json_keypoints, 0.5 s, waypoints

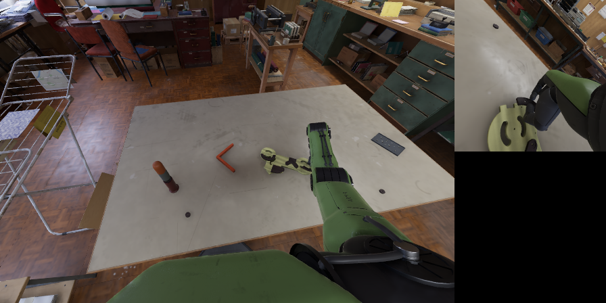R 459 -467 794, 4 6 -100, -94 -34 -6, 3, tips 18 34 106, 18 60 107, 7 45 64, -10 43 57. Base. Head -5 54. Camera 123 -7 1467, 59 -5 -81, -9 -100 0
{"arm": {"points": [454.4, -474.6, 913.3, 469.9, -463.3, 794.3, 448.2, -471.1, 792.9], "thumb": [17.5, 34.0, 106.1], "index": [18.2, 59.5, 107.2], "middle": [6.6, 44.7, 63.8], "ring": [-9.9, 43.0, 56.6]}, "base": [0.0, 0.0, 0.000], "head": [-0.086, 0.941]}

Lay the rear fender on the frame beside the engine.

{"arm": {"points": [452.0, -462.4, 894.7, 468.7, -455.7, 775.6, 449.5, -461.4, 774.3], "thumb": [17.8, 38.1, 104.4], "index": [19.2, 56.2, 105.2], "ring": [-9.9, 42.8, 55.7]}, "head": [-0.095, 0.930]}
